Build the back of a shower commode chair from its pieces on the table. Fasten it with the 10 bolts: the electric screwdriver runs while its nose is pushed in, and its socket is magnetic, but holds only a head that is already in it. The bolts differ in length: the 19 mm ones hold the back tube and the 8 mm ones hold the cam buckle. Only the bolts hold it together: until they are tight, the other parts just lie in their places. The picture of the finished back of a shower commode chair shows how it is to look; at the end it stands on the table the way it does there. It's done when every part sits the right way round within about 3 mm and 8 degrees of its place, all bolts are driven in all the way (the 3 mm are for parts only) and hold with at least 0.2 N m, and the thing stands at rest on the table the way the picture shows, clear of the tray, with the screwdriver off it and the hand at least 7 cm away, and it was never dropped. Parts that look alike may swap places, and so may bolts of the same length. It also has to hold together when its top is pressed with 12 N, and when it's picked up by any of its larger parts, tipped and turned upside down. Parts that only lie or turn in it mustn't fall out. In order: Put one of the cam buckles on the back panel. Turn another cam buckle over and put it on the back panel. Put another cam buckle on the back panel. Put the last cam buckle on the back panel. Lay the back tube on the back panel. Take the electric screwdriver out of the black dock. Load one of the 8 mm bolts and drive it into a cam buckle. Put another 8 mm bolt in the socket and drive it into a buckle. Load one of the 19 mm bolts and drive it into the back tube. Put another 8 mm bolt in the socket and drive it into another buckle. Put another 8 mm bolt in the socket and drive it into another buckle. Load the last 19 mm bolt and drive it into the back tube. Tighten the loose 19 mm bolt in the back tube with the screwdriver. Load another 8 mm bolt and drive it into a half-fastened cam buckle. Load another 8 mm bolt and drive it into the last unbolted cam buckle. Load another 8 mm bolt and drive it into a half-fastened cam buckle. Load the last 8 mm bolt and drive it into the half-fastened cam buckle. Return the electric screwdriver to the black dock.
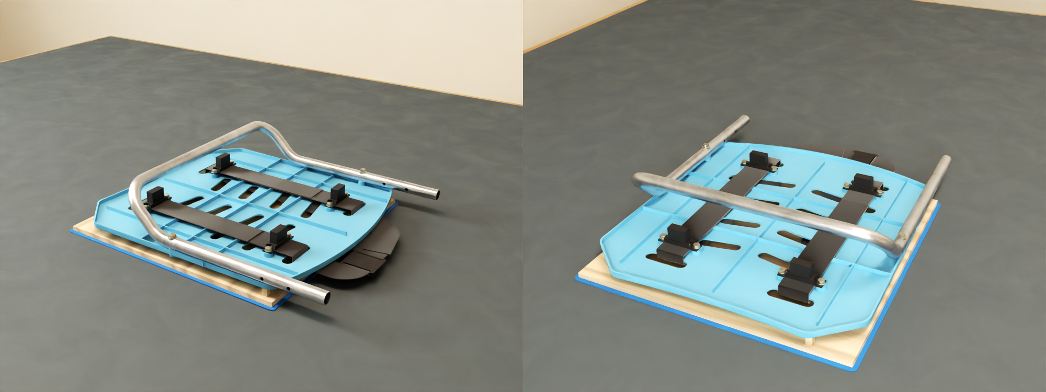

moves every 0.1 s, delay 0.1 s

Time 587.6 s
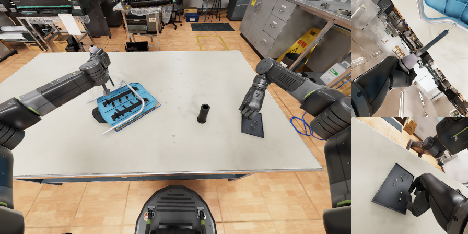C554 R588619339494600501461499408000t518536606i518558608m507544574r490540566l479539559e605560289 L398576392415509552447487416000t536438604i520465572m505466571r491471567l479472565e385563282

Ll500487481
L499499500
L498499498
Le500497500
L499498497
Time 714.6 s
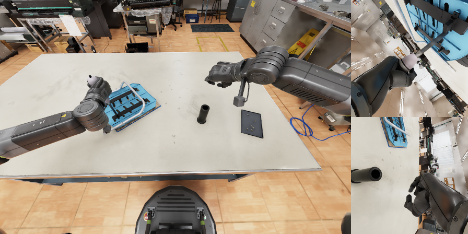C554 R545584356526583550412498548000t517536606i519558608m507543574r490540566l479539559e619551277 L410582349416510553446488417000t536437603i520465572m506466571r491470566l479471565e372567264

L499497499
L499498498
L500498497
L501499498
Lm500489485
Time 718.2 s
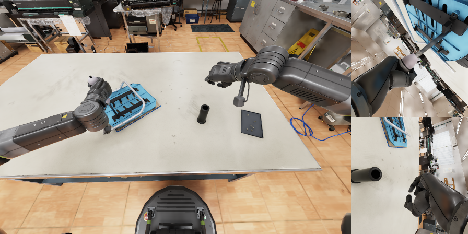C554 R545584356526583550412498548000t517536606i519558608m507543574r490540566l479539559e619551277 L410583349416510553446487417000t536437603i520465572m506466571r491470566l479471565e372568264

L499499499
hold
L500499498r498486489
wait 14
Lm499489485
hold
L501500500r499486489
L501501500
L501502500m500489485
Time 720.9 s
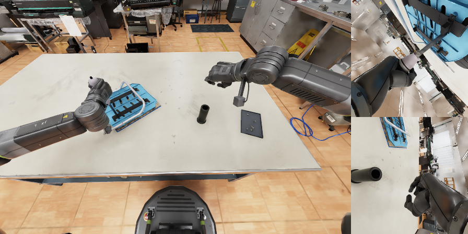C554 R545584356526583550412498548000t517536606i519558608m507543574r490540566l479539559e619551278 L410584350416510553446488417000t536437603i520465572m505466571r491470566l479471565e372568264

hold
hold
hold
R502499499500503500500
R507498500498509501500 L501502499
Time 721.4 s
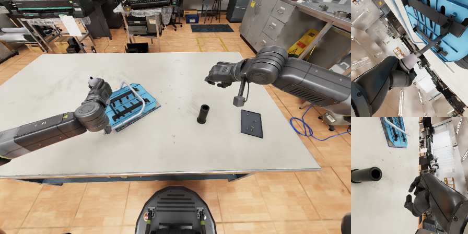C554 R545584356526583550412498548000t517536606i519558608m507543574r490540566l479539559e619551278 L409584350416511553446488417000t536437603i520465572m505466571r491470566l479471565e372568264

R514498500496518502500
R520498500495526504500 L501503499m501489485
R524499499495531505500
R525499497495533506500 Lr498486489
R525498495495534507500
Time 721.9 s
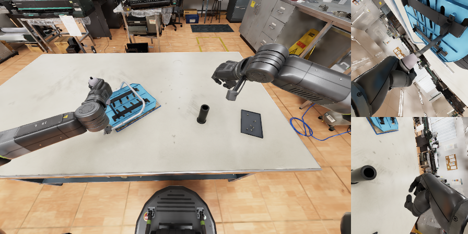C554 R553585355536587533435498576000t517536606i519558608m507543574r490540566l479539559e618551279 L409585350416511553446488417000t536437603i520465572m506466571r491470566l479471565e372568264

R524498494496533507500
R524498492497534507500e499496502 L501503499
R524499490498533507500 Le500500502
R525499488499534508500
R525500486500533508500 Lm500489485
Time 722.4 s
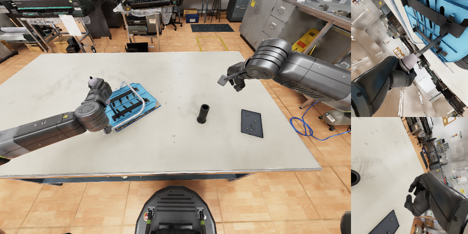C554 R564584350536593508484498599000t517536606i519558608m507543574r490540566l479539559e617549279 L409584349416511553446488417000t536437603i520465572m506466571r491470566l479471565e372568264

R525502485500533508500
R524505483500533508500
R524509482501534508500e505503494
R524514479503534507500 L501503499
R524520476504533506500
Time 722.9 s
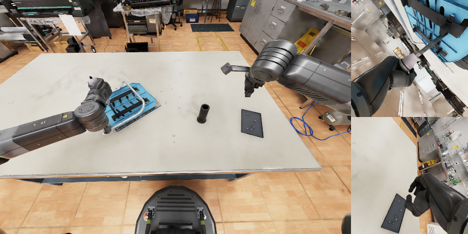C554 R575587342522597493538498592000t517536606i519558608m507543574r490540566l479539559e619551277 L409584349416511553446488417000t536437603i520465572m506466571r491470566l479471565e372567264

R524528473505533506500
R523533472505533506500
R523537470506533505500 Lm499489484
R523538470506533505500e510514483
R523539469507534505500
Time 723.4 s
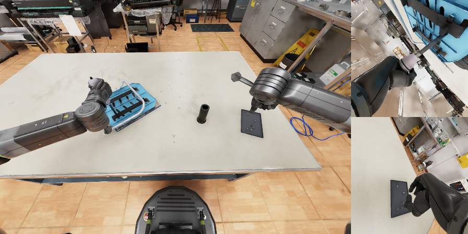C554 R585602330509599494580497559000t517536606i519558608m507543574r490540566l479539559e623557271 L409585349416511553446488417000t536437603i520465571m505466571r491470565l479472565e372567264

R521536471506531505500 Lm500489485l499488482
R517533475505526504500 L501500499r499486490
R512527482504519503500 L501499499
R507520489502511501500 L501498499
R502512495 L501498499
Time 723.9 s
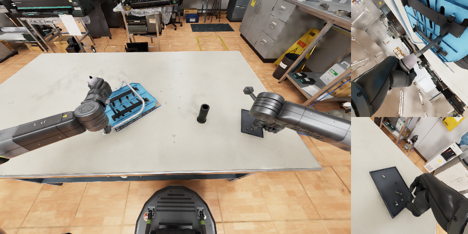C554 R593618319500600501598499519000t517536606i519558608m507543574r490540566l479539559e627564262 L409584349416510553446488417000t536437603i520465572m505466571r491470566l479471565e372567264

R500505498500501500500
hold
R500499500
hold
Lr498486489
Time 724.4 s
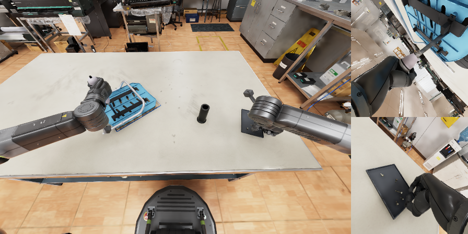C554 R594620318500600501598499518000t517536606i519558608m507543574r490540566l479539559e627564262 L410583349416510553446488417000t536437603i520465572m505466571r491470566l479471565e372567264

hold
hold
hold
hold
hold
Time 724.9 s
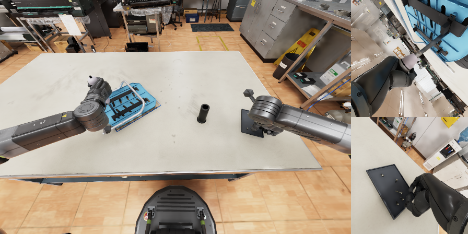C554 R594620319500600501598499518000t517536606i519558608m507543574r490540566l479539559e627564262 L410583349416510553446488417000t536437603i520465571m505466571r491470566l479471565e372567264

hold
Lm501489485
hold
hold
Lm500489486
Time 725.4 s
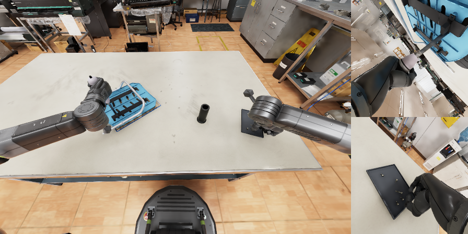C554 R594620319500600501598499518000t517536606i519558608m507543574r490540566l479539559e627564262 L410583349416510553446488417000t536437603i520465571m506466571r491470566l479471565e372567264

hold
Li502490483
hold
hold
hold
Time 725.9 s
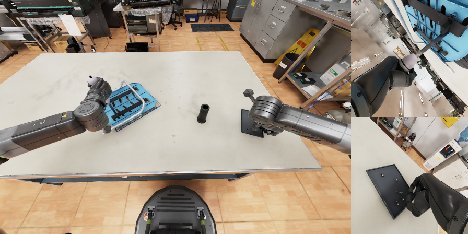C554 R594620319500600501598499518000t517536606i519558608m507543574r490540566l479539559e627564262 L410583349416510553446488417000t536437603i520465572m506466571r491470566l479471565e372567264

hold
hold
hold
hold
hold
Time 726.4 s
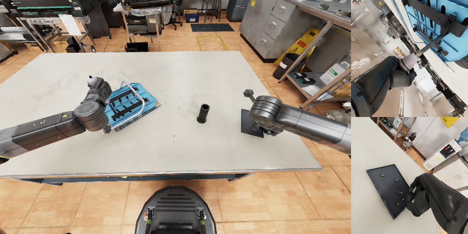C554 R594620319500600501598499518000t517536606i519558608m507543574r490540566l479539559e627564262 L410583349416510553446487417000t536437603i520465572m506466571r491470566l479471565e372567264

hold
hold
hold
hold
hold
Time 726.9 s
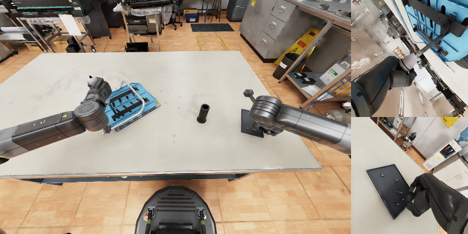C554 R594620319500600501598499518000t517536606i519558608m507543574r490540566l479539559e627564262 L410583349416510553446487417000t536437603i520465572m506466571r491470566l479471565e372567264

Lm499489485
hold
hold
hold
hold
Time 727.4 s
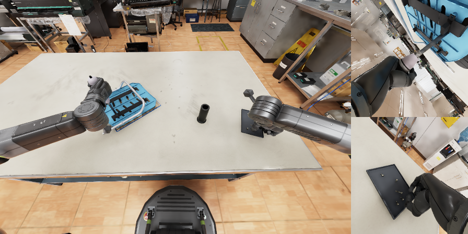C554 R594620319500600501598499518000t517536606i519558608m507543574r490540566l479539559e627564262 L410583349416510553446488417000t536437603i520465572m505466571r491470566l479471565e372567264

hold
Ll500488481
Lm500489485
hold
hold
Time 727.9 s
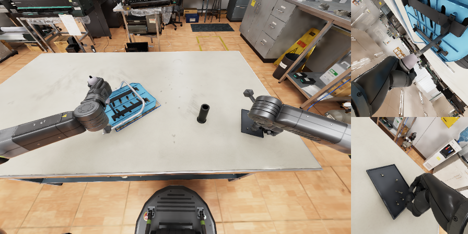C554 R594620319500600501598499518000t517536606i519558608m507543574r490540566l479539559e627564262 L410583349416510553446487417000t536437603i520465572m505466571r491470566l479471565e372567264

hold
hold
hold
hold
Ll499488482
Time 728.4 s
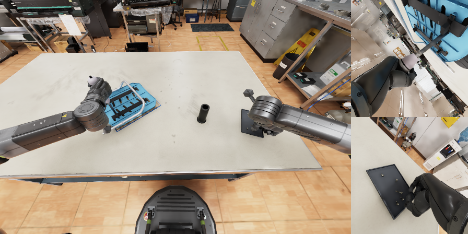C554 R594620319500600501598499518000t517536606i519558608m507543574r490540566l479539559e627564262 L410583349416510553446488417000t536437603i520465571m505466571r491470566l479471565e372567264

Lm501489486
hold
hold
hold
hold
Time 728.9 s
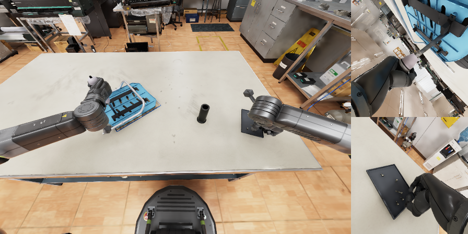C554 R594620319500600501598499518000t517536606i519558608m507543574r490540566l479539559e627564262 L410583349416510553446487417000t536437603i520465572m506466571r491470566l479471565e372567264

hold
Lm500489485r498487489
hold
hold
hold
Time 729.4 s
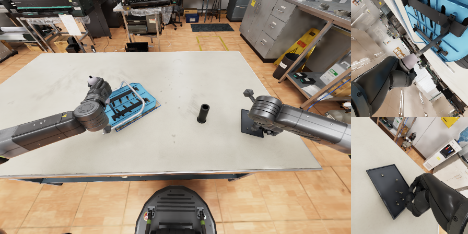C554 R594620319500600501598499518000t517536606i519558608m507543574r490540566l479539559e627564262 L410583349416510553446487417000t536437603i520465571m506466571r491470566l479471565e372567264

hold
hold
hold
hold
Lm499489485
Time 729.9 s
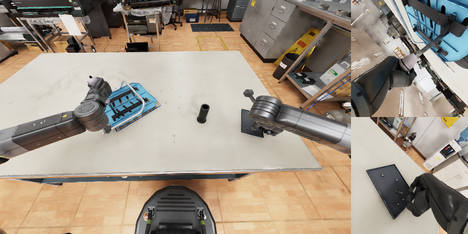C554 R594620319500600501598499518000t517536606i519558608m507543574r490540566l479539559e627564262 L410583349416510553446488417000t536437603i520465571m506466571r491470566l479471565e372567264

hold
hold
hold
Li501490484
hold
